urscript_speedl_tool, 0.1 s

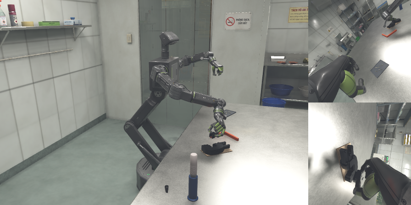R 338 664 1437, -69 65 -33, 50 10 -86, 13, tips 18 27 106, 18 66 108, 6 45 62, -10 43 56, -22 42 51. L 545 462 2223, 10 98 -18, -47 21 86, 16, tips 17 -25 106, 17 -69 107, 6 -43 74, -10 -40 66, -21 -39 59. Base. Camera 749, -1 30 95, 100 2 0

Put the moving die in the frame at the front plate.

speedl(in_tool([-0.032, 0.084, 0.052, 0.06, -0.23, 0.62]), a=5) # right
rq_move(255) # right
set_thumb([0.000, 0.000, 0.000]) # right
set_index([0.000, 0.000, 0.000]) # right
set_middle([0.000, 0.000, 0.000]) # right
set_ring([0.000, 0.000, 0.000]) # right
set_little([0.000, 0.000, 0.000]) # right
speedl(in_tool([0.000, 0.000, 0.000, 0.00, 0.00, 0.00]), a=5) # left
rq_move(213) # left
set_thumb([0.000, 0.000, 0.000]) # left
set_index([0.000, 0.000, 0.000]) # left
set_middle([0.000, 0.000, 0.000]) # left
set_ring([0.000, 0.000, 0.000]) # left
set_little([0.000, 0.000, 0.000]) # left
set_base([0.000, 0.000, 0.00])
